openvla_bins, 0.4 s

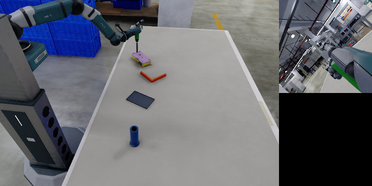R -7 -510 1407, 26 -71 65, 96 12 -25, 0, tips 67 94 79, 21 42 77, 5 41 75. Base. Camera 1551, 0 -75 -66

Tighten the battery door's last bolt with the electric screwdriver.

127 130 129 128 128 128 0 128 128 128 128 128 128 127 127 127 128 128 128
